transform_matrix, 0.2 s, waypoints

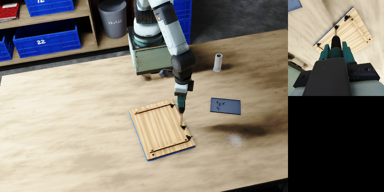R 457 26 189, 0 0 -100, 90 -43 0, 36. Camera 1352 -247 1173, -70 9 -71, 18 98 -6
matrix: 0.429 0.903 0.000 0.457 0.903 -0.429 0.003 0.026 0.003 -0.001 -1.000 0.189; gripper: 0.036

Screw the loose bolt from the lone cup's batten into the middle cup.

matrix: 0.429 0.903 0.000 0.457 0.903 -0.429 0.003 0.026 0.003 -0.001 -1.000 0.188; gripper: 0.000
